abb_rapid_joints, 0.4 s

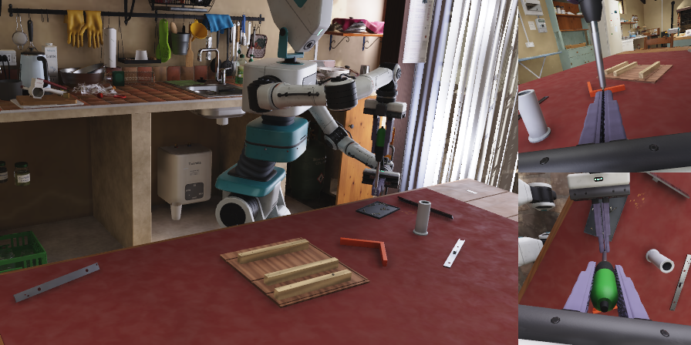R joints 100 29 -85 102 -80 98 -3, 427 -97 247, 1 -1 -100, 97 -22 1, 30. L joints 29 25 -54 82 -49 48 -96, 428 -88 98, 0 -100 -6, -100 0 0, 2. Torso joints 347. Base. Camera 589 -1949 702, -29 91 -29, 95 31 5
T_ROB_R: MoveAbsJ [100.1,29.2,-85.1,102.5,-79.7,98.2,-2.8], vmax, fine, tool0;
T_ROB_R: g_MoveTo 30.1;
T_ROB_L: MoveAbsJ [29.3,25.3,-53.8,81.7,-49.3,48.0,-96.3], vmax, fine, tool0;
T_ROB_L: g_MoveTo 2.1;
Set_torso [347.1];
Set_base [0.0,0.0,0.0];

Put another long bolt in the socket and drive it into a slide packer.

T_ROB_R: MoveAbsJ [99.3,29.4,-85.6,103.0,-80.7,97.4,-2.6], vmax, fine, tool0;
T_ROB_R: g_MoveTo 0.0;
T_ROB_L: MoveAbsJ [29.3,25.2,-53.7,81.8,-49.2,48.1,-96.4], vmax, fine, tool0;
T_ROB_L: g_MoveTo 4.5;
Set_base [-0.1,0.0,0.0];
